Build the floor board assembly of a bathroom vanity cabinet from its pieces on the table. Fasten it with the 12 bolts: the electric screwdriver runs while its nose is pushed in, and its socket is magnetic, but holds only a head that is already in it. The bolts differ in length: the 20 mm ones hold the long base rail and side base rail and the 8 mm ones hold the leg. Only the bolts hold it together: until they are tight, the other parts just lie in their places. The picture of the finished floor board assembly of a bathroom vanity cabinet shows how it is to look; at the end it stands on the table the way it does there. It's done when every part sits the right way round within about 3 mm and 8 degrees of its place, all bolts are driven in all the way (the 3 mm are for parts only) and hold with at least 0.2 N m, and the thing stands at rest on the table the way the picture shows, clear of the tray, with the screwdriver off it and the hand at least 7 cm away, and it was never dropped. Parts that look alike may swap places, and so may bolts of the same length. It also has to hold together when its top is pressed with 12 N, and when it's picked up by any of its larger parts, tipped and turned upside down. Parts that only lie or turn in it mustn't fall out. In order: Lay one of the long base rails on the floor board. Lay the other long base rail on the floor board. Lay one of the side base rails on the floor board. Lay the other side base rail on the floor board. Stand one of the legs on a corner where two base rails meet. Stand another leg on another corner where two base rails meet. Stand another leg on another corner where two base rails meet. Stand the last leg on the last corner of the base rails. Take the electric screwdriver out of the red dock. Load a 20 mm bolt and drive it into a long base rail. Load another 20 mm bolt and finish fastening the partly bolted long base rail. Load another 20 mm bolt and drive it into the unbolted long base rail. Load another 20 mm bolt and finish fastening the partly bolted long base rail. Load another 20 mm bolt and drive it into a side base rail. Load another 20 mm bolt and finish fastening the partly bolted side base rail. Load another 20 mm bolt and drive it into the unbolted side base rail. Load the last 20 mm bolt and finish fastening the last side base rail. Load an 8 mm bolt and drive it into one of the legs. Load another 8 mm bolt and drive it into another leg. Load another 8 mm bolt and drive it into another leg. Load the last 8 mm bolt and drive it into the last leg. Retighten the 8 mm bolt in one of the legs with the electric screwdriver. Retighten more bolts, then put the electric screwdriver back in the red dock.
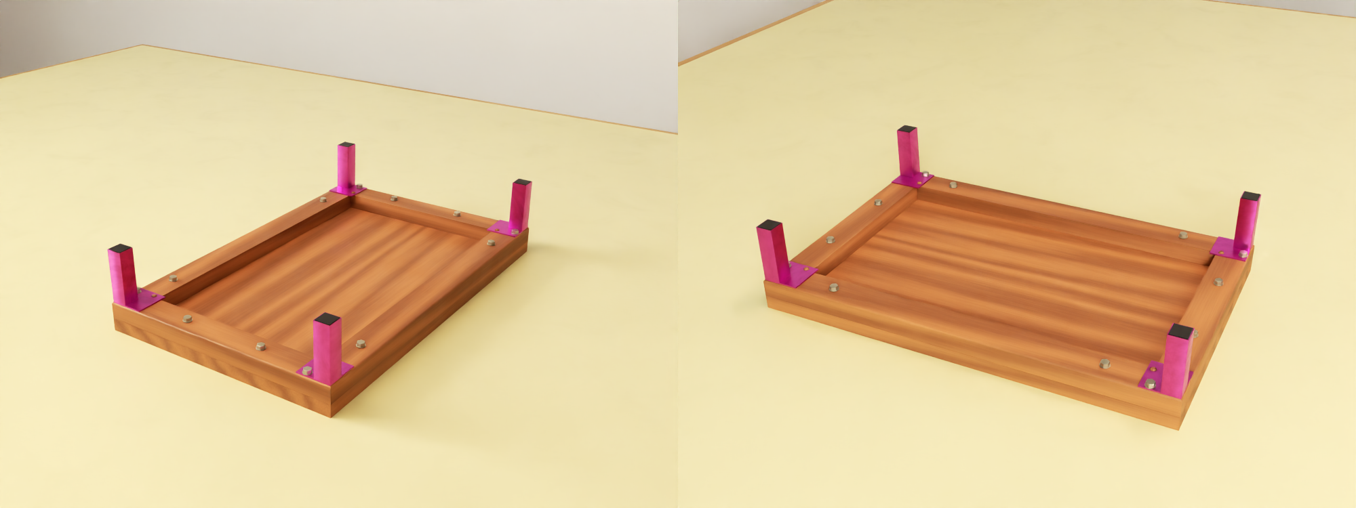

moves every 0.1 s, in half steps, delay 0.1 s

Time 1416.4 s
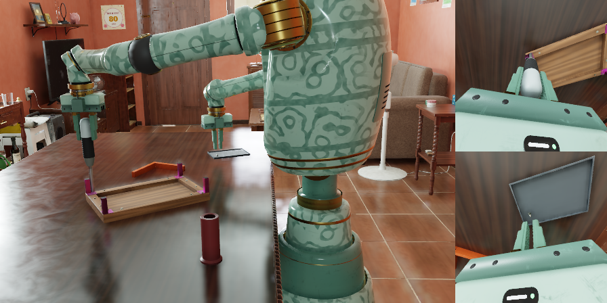C514 R485611687502600498596499526009e555537691 L395573579501600504600499493032e450513533

hold
hold
hold
hold
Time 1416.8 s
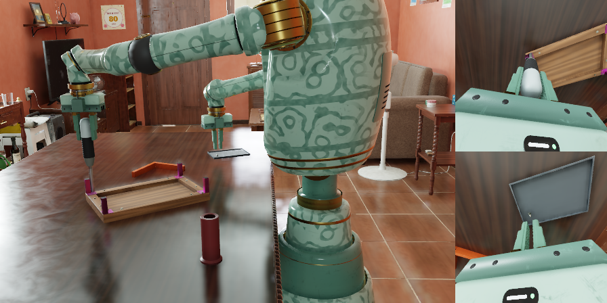C514 R485611687502600498596499526009e555537691 L395573579501600504600499493032e450513533

hold
hold
hold
hold
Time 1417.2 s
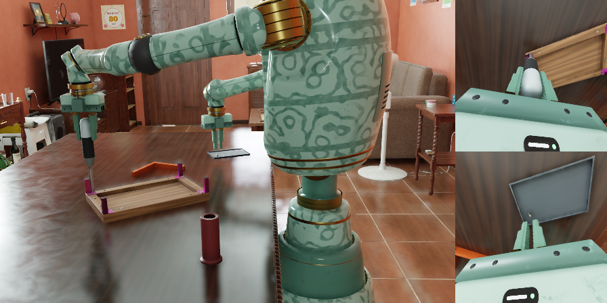C514 R485611687502600498596499526009e555537691 L395573579501600504600499493032e450513533

hold
hold
hold
hold
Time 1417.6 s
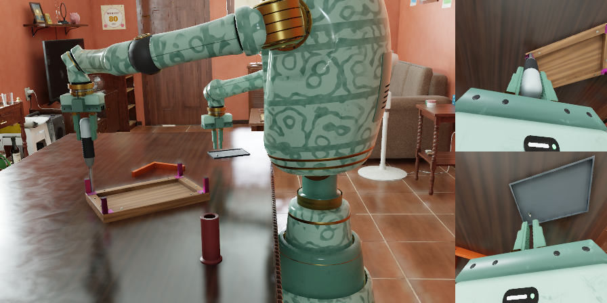C514 R485611687502600498596499526009e555537691 L395573579501600504600499493032e450513533

hold
hold
hold
hold
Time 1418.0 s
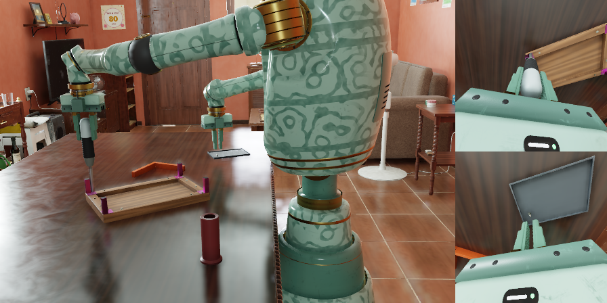C514 R485611687502600498596499526009e555537691 L395573579501600504600499493032e450513533

hold
hold
hold
hold
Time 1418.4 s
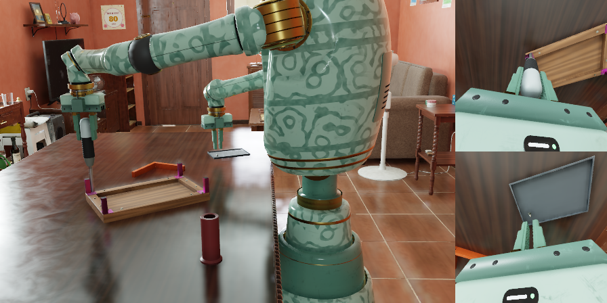C514 R485611687502600498596499526009e555537691 L395573579501600504600499493032e450513533

hold
hold
R500504500
R500514500
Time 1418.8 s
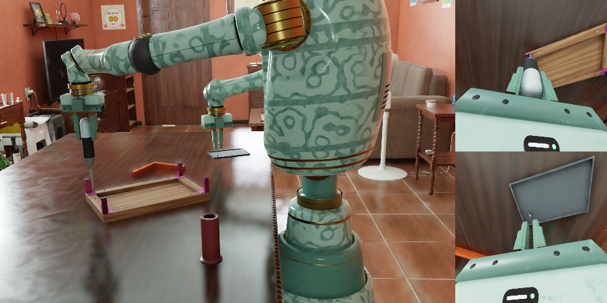C514 R485611687502600498596499526009e555537691 L395573579501600504600499493032e450513533

R500524500
R500530500500498500500
R500530500
R500522500
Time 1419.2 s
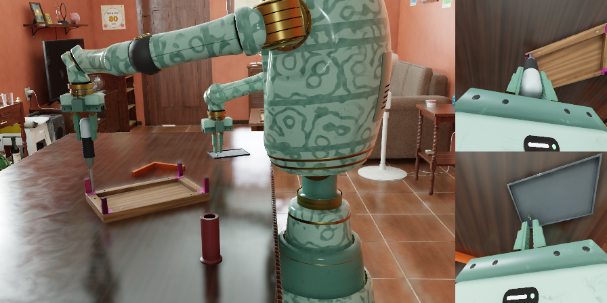C514 R485616687502600498596499527009e555539690 L395573579501600504600499493032e450513533

R500512500
R500508500
hold
hold
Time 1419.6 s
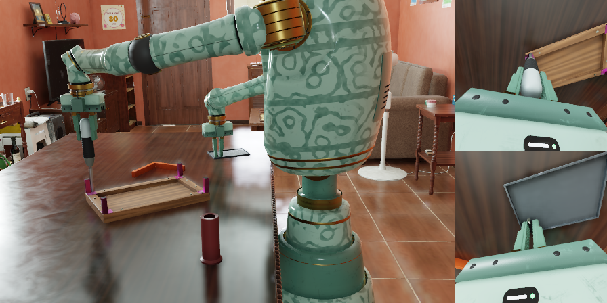C514 R485619687502600498596499527009e554541689 L395573579501600504600499493032e450513533

hold
hold
hold
hold
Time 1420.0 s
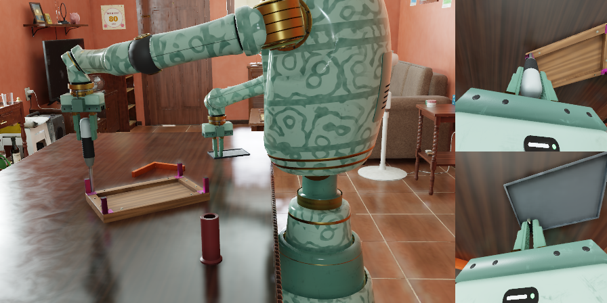C514 R485619687502600498596499527009e554541689 L395573579501600504600499493032e450513533

hold
hold
hold
hold
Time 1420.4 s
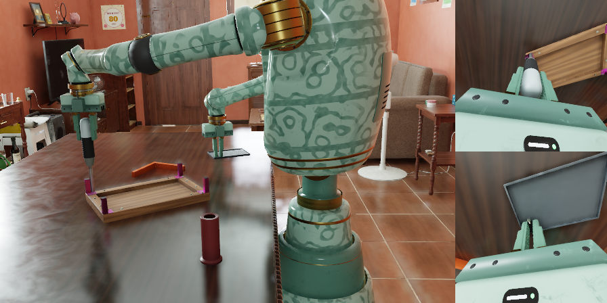C514 R485619687502600498596499527009e554541689 L395573579501600504600499493032e450513533

hold
hold
hold
hold
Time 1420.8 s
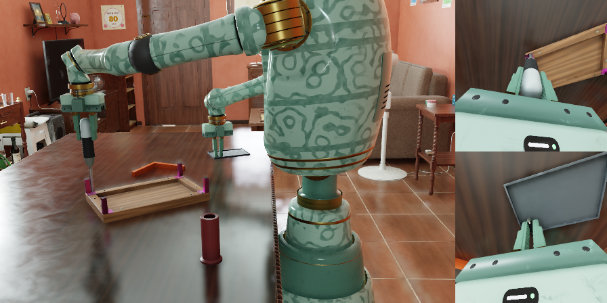C514 R485619687502600498596499527009e554541689 L395573579501600504600499493032e450513533

hold
hold
hold
hold
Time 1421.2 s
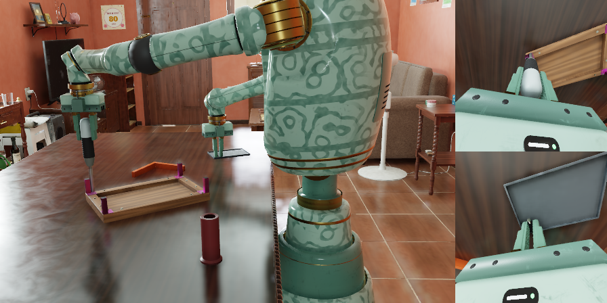C514 R485619687502600498596499527009e554541689 L395573579501600504600499493032e450513533

hold
hold
hold
hold
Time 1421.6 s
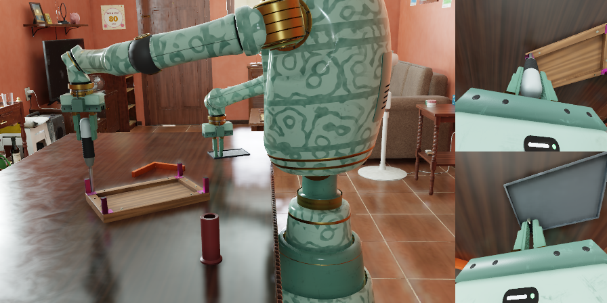C514 R485619687502600498596499527009e554541689 L395573579501600504600499493032e450513533

hold
hold
hold
hold
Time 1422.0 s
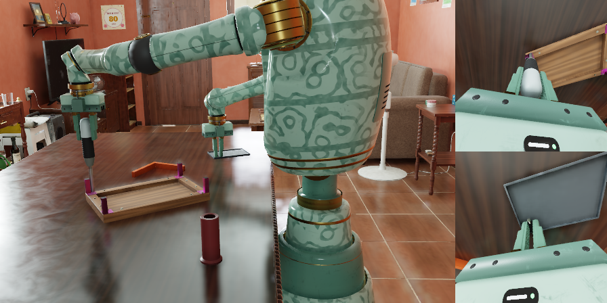C514 R485619687502600498596499527009e554541689 L395573579501600504600499493032e450513533

hold
hold
hold
hold
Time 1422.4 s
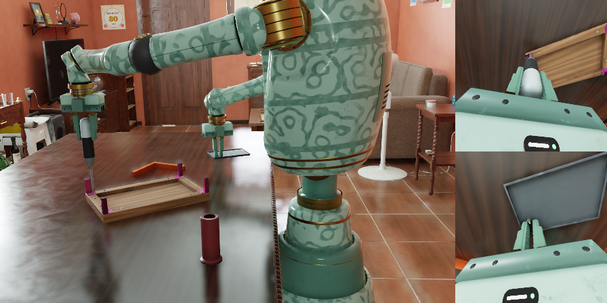C514 R485619687502600498596499527009e554541689 L395573579501600504600499493032e450513533

hold
hold
hold
hold
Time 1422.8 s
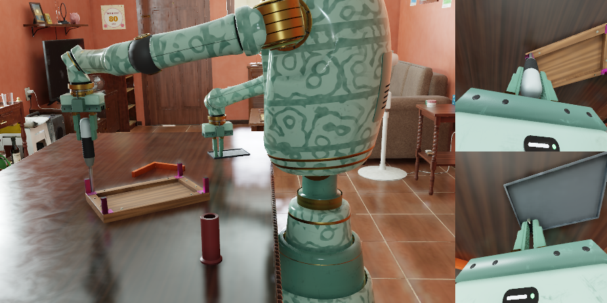C514 R485619687502600498596499527009e554541689 L395573579501600504600499493032e450513533

hold
hold
R497502500500500500491
hold
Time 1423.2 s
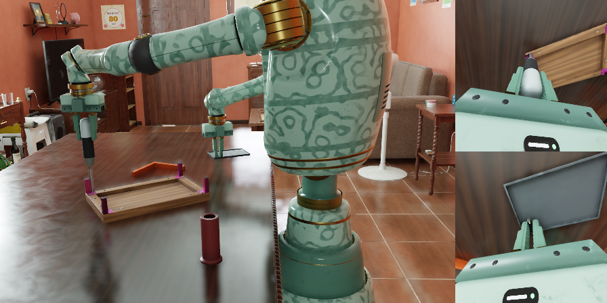C514 R485619687502600498596499527009e554541689 L395573579501600504600499493032e450513533

hold
R500502500
hold
hold
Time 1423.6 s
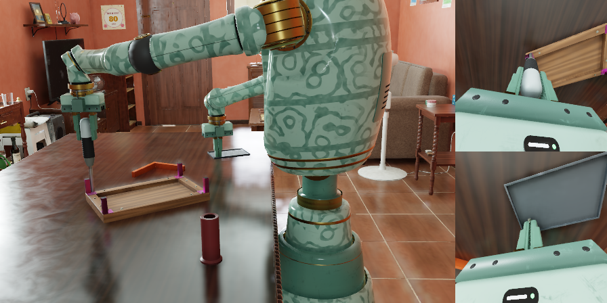C514 R485619687502600498596499527002e554541689 L395573579501600504600499493032e450513533

hold
hold
hold
hold
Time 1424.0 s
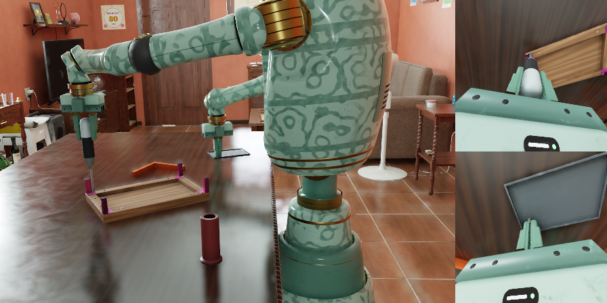C514 R485619687501600498596499527002e554541689 L395573579501600504600499493032e450513533

hold
hold
hold
hold
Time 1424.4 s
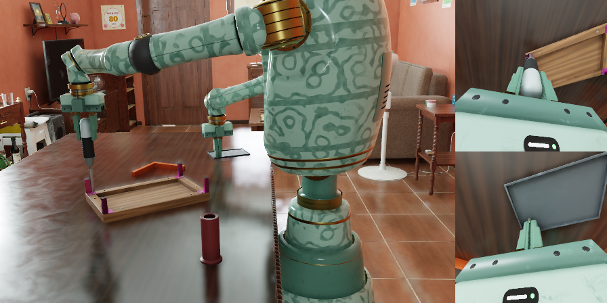C514 R485619687501600498596499527002e554541689 L395573579501600504600499493032e450513533

hold
hold
hold
hold
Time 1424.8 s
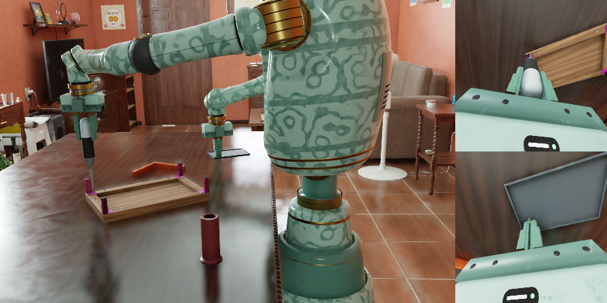C514 R485619687501600498596499527002e554541689 L395573579501600504600499493032e450513533

hold
hold
hold
hold
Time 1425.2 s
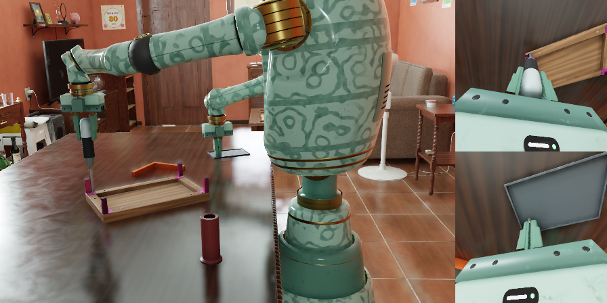C514 R485619687501600498596499527002e554541689 L395573579501600504600499493032e450513533

hold
hold
hold
hold
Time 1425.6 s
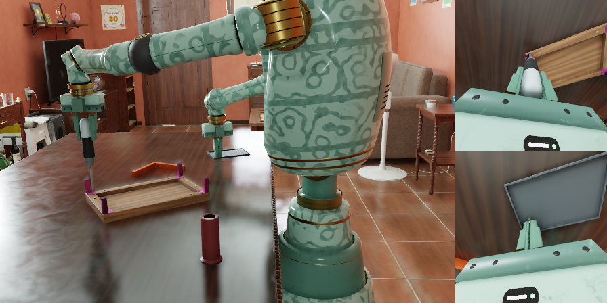C514 R485619687501600498596499527002e554541689 L395573579501600504600499493032e450513533

hold
hold
hold
hold
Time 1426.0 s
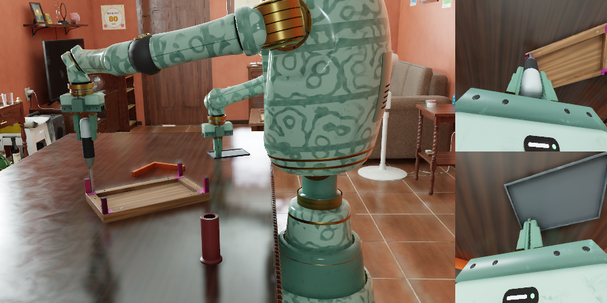C514 R485619687501600498596499527002e554541689 L395573579501600504600499493032e450513533

hold
hold
hold
hold
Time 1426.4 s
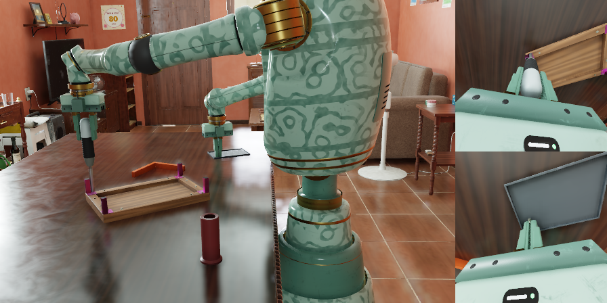C514 R485619687501600498596499527002e554541689 L395573579501600504600499493032e450513533

hold
hold
hold
hold
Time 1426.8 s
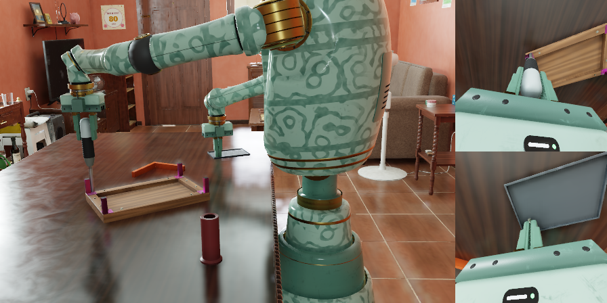C514 R485619687501600498596499527002e554541689 L395573579501600504600499493032e450513533

hold
hold
hold
hold
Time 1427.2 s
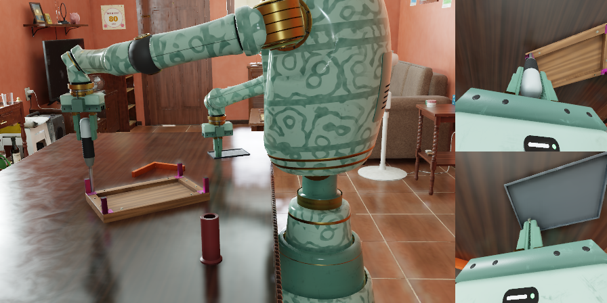C514 R485619687501600498596499527002e554541689 L395573579501600504600499493032e450513533

hold
hold
hold
hold
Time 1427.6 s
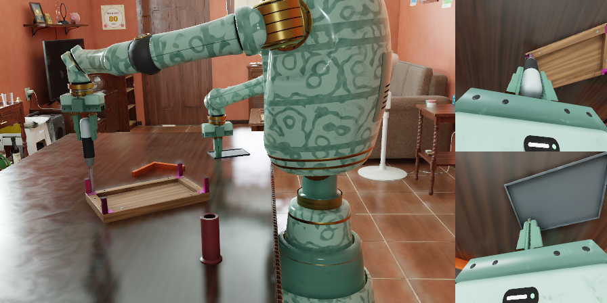C514 R485619687501600498596499527002e554541689 L395573579501600504600499493032e450513533

hold
R500494500
R500484500
R497468494501498501500
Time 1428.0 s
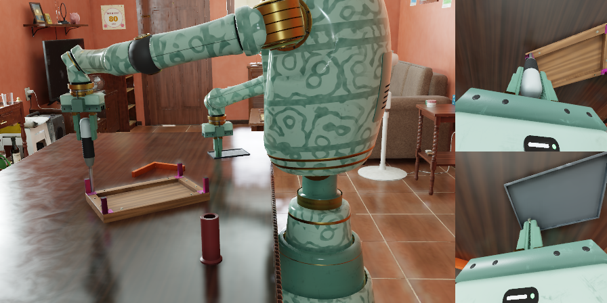C514 R485619687502600498596499527002e554541689 L395573579501600504600499493032e450513533

R494452484503494503500
R484444468505486509500
R477442451509480513500
R472444436511476515500
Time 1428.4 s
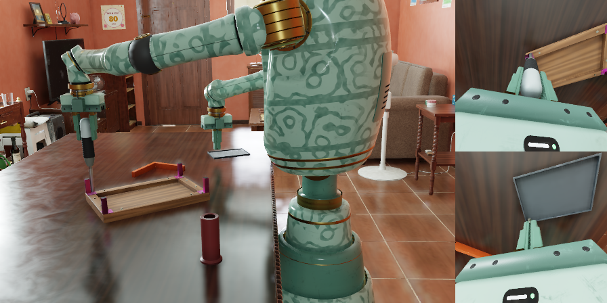C514 R484609683498600501595502533002e556537691 L395573579501600504600499493032e450513533

R466444431512474516500
R466452428512472519500
R467460425513470520500
R464472422515468522500
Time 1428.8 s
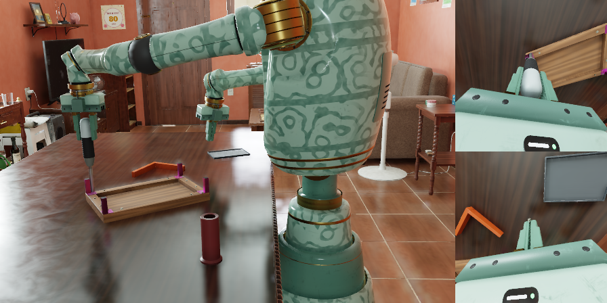C514 R477598669484598508586509551002e554537691 L394573579501600504600499493032e450513533

R461484416515468522500
R460492412515468522500
R457496412514466525500
R459496410514466525500
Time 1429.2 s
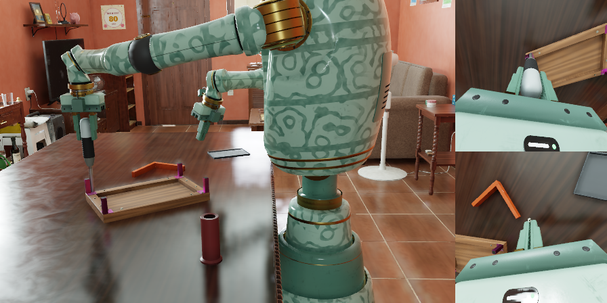C514 R469593651466593513569515571002e548542686 L395573579501600504600499493032e450513533

R462494411516468523500
R462494411516466523500
R461496413513466523500
R463502412513466523500
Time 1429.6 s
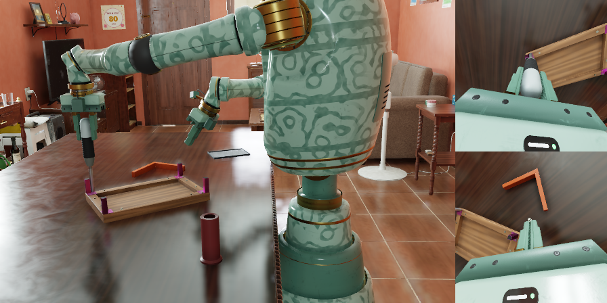C514 R460592631447584513546515588002e540548677 L395573579501600504600499493032e450513533

R466508412516468523500
R467516414516468523500
R467524416513468523500
R467528416512468522500
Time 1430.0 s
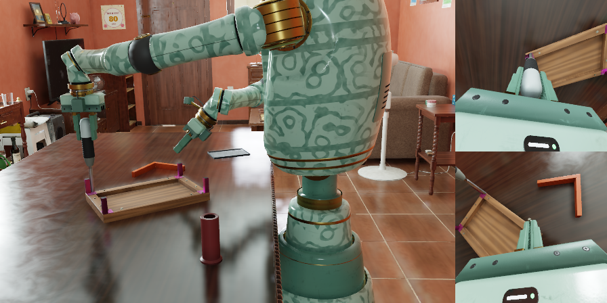C514 R452594612431572507520510597002e534552668 L395573579501600504600499493032e450513533

R470530417513468520500
R475538431512474516500 L501506499
R482546451508482512500 L501500499
R491550476504488507500 L500498500
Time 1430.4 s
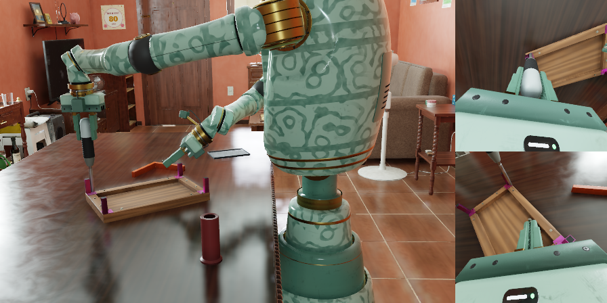C514 R446601595421561497498502600002e527555658 L395573579501600504600499492032e450513533

R499552493
R501548501
R500540503 L501504499
R500530503 L501508499
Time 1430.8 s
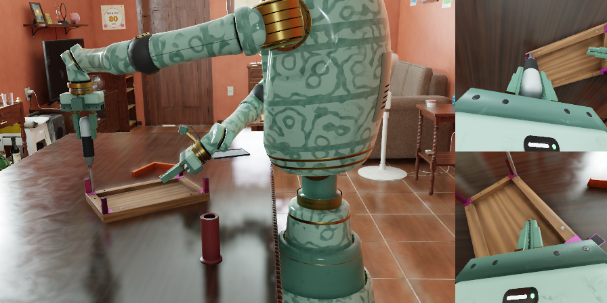C514 R444611591419558494492500600002e527557654 L394572579501600504600499492032e450512533

R501520501 L501516499
R501512501 L501516499
hold
R500508500
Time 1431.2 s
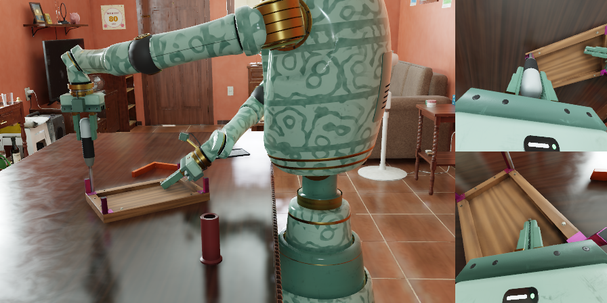C514 R444615592418557494492500600002e528558652 L395573579501600504600499493032e450513533

hold
hold
hold
hold
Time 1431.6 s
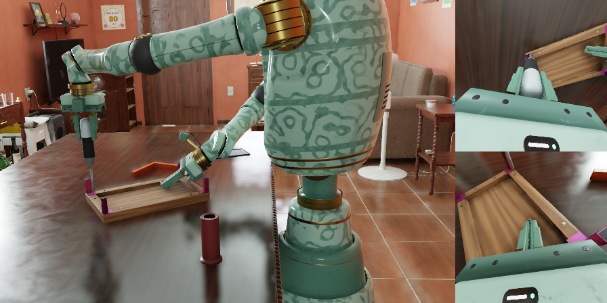C514 R444615592418557494493500600002e528558652 L395573579501600504600499493032e450513533

hold
hold
hold
hold
